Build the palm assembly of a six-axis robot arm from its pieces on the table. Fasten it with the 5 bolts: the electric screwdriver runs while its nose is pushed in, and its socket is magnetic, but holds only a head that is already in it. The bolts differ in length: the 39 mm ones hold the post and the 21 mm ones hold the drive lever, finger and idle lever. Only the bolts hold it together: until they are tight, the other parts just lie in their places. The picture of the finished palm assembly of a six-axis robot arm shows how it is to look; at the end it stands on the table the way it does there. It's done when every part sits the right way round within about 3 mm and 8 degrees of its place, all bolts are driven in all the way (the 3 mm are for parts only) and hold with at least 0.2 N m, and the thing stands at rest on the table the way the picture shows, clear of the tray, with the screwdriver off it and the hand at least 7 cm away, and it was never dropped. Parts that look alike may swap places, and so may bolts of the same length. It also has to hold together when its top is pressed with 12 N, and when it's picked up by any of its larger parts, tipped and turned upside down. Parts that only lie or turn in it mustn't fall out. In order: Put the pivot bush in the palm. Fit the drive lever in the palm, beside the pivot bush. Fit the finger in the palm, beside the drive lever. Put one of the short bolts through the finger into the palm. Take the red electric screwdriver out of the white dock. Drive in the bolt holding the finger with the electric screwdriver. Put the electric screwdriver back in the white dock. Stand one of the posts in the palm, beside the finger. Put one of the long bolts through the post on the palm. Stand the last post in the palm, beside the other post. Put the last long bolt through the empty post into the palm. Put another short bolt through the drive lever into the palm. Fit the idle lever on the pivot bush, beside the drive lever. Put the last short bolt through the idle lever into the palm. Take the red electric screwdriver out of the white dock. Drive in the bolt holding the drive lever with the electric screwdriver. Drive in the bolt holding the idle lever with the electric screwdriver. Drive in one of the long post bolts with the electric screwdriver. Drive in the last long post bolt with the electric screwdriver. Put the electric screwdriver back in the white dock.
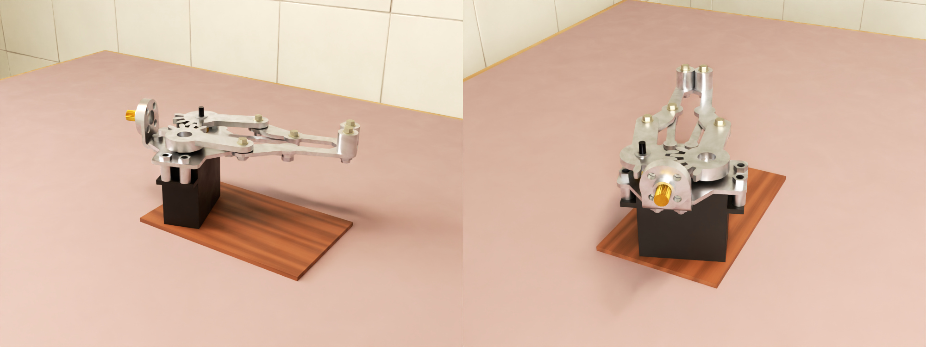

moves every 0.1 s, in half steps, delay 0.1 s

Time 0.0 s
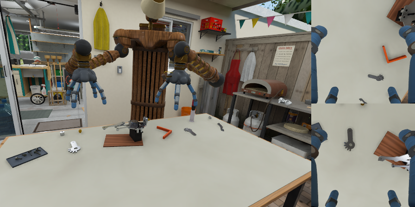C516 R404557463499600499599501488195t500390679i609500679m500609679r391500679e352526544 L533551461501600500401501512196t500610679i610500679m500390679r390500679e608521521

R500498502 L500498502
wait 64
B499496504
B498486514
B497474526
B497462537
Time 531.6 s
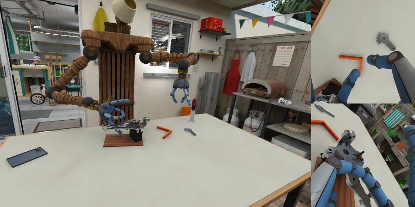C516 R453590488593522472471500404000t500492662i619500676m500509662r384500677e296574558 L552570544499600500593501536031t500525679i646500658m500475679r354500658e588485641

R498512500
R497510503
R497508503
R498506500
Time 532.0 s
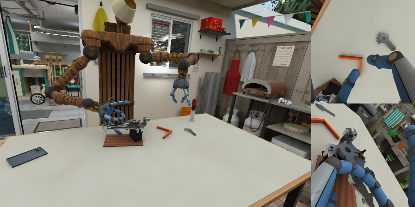C516 R453592488593522472471500404000t500492662i619500676m500509662r384500677e296574557 L552570544499600500593501536031t500525679i646500658m500475679r354500658e588485641

R499504502
R499504502
hold
hold
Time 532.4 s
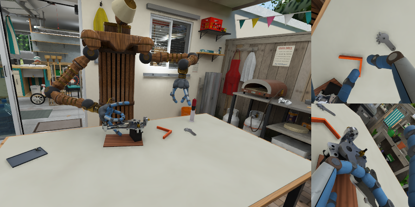C516 R453594488593522472471500404000t500492662i619500676m500509662r384500677e295573557 L552570544499600500593501536031t500525679i646500658m500475679r354500658e588484641

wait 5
R499502502
R499506502
hold
R500502500
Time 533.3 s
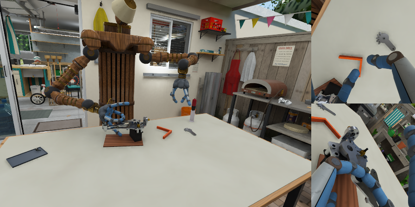C516 R453595488593522472471500404000t500492662i619500676m500509662r384500677e295573557 L552570544499600500593501536031t500525679i646500658m500475679r354500658e588484641

Rt500508493
hold
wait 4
R499500502
hold
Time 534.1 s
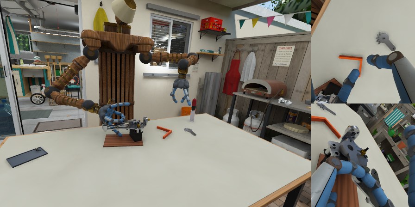C516 R453595488593522472471500404000t500492662i619500676m500508662r384500677e296573556 L552570544499600500593501536031t500525679i646500658m500475679r354500658e588484641

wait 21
Rm500490493
hold
hold
hold
hold
hold
hold
hold
hold
hold
hold
hold
hold
hold
hold
R499498504499498494500
R497500505495500487500
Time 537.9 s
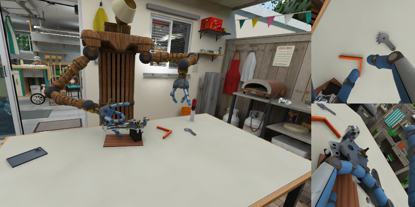C516 R453595488593522472471500404000t500492662i619500676m500508662r384500677e296573556 L552570544499600500593501536031t500525679i646500658m500475679r354500658e588484641

R497504503494500483500t500506495m500493496
R495504503496500483500t500504497i502500499m500496498r497500499e486392363
R494500500497500486500t500502498i501500499m500498499r499500499e502422401
Rt500500499i499500500m500500499r501500500e506468457
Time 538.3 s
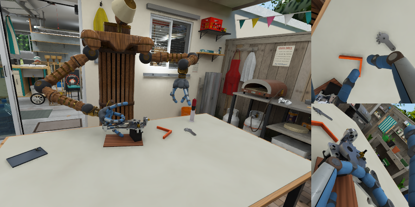C516 R453595488595511471471500404000t500493662i619500676m500508662r383500677e291556536 L552570544499600500593501536031t500525679i646500658m500475679r354500658e588484641

Rt500499499i499500501m500501499e503492489
Rt500498500m500502500e501498496
Rt500498500m500503500
Rt500496500m500504500
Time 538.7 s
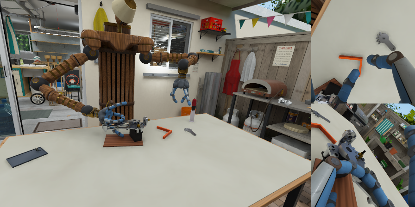C516 R453595488595508471471500404000t500491662i619500676m500509662r384500677e291552531 L552570544499600500593501536031t500525679i646500658m500475679r354500658e588484641

R500498500
hold
hold
Rm500501500
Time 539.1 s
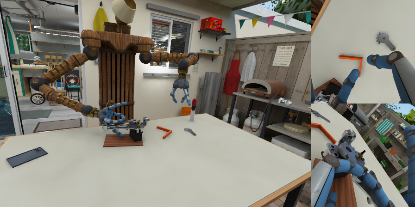C516 R453595488595508471471500404005t500487662i619500677m500513662r384500677e291553531 L552570544499600500593501536031t500525679i646500658m500475679r354500658e588485641

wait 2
R495498503
R491494504t500499500i502500499m500501500r498500499
R489486505t500493501i512500493m500507501r484500492e492492502
R491478504t500493501i517500489r479500489
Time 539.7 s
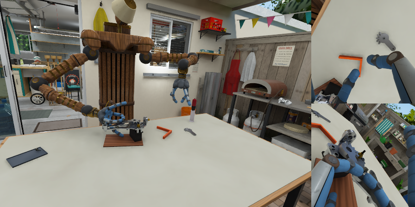C516 R452595488595508471471500404007t500487662i619500677m500514662r384500676e291552531 L552570544499600500593501536031t500525679i646500658m500475679r354500658e588485641

R492470508r483500490e489500515
R494468516i512500491r487500490
R496472517t500499500i512500491r491500492e490518533
R497478513r489500491e495518530
